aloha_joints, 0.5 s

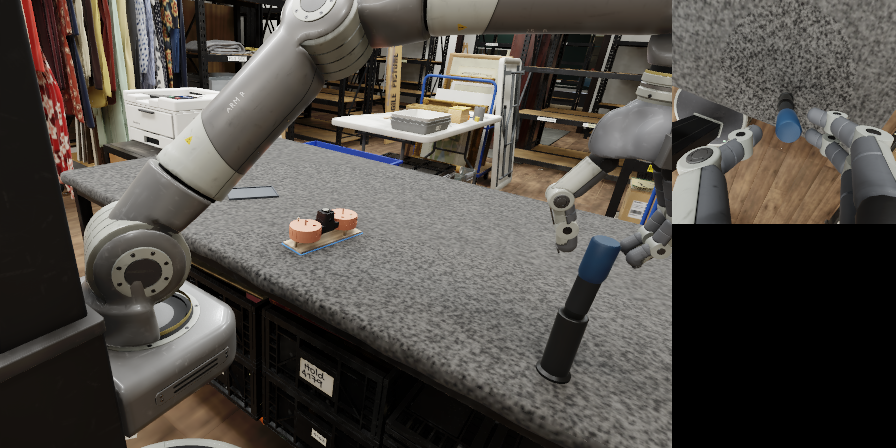R joints 24 39 -64 67 -1 116 -47, 392 -503 224, 6 5 -100, 32 -95 -3, 58, tips 0 -42 176, 30 39 178, 0 39 178, -30 123 159. Torso joints 534. Base. Camera -186 -488 427, 76 52 -40, 59 -81 7
[0.414, 0.679, -1.112, 1.170, -0.010, 2.031, -0.814, 0.38, 0.000, -0.042, 0.176, 0.030, 0.039, 0.178, 0.000, 0.039, 0.178, -0.030, 0.123, 0.159, 0.534, 0.000, 0.000, 0.000]

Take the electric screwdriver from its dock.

[0.354, 0.721, -1.135, 1.333, 0.142, 1.840, -0.782, 0.36, 0.000, -0.039, 0.176, 0.030, 0.038, 0.178, 0.000, 0.037, 0.178, -0.030, 0.124, 0.157, 0.535, 0.000, 0.000, 0.000]
